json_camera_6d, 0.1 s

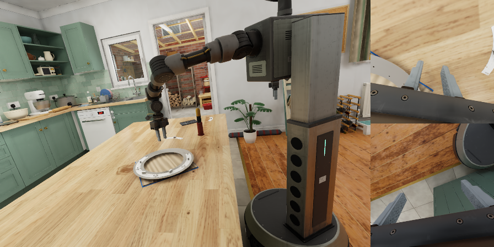R 720 -216 1432, 15 95 28, -35 31 -88, 110. L -145 91 1124, 14 95 28, 66 -30 69, 36. Base. Camera 440, -15 -95 -28
{"right": {"position": [0.720, -0.216, 1.432], "rotation": [0.924, -0.034, -0.380, -0.351, 0.314, -0.882], "gripper": 0.110}, "left": {"position": [-0.145, 0.091, 1.124], "rotation": [-0.735, -0.086, 0.672, 0.662, -0.302, 0.686], "gripper": 0.036}, "base": [0.000, 0.000, 0.000]}

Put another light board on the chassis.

{"right": {"position": [0.720, -0.216, 1.432], "rotation": [0.924, -0.034, -0.380, -0.351, 0.314, -0.882], "gripper": 0.110}, "left": {"position": [-0.124, 0.075, 1.169], "rotation": [-0.553, -0.152, 0.819, 0.820, -0.276, 0.502], "gripper": 0.036}, "base": [0.000, 0.000, 0.000]}
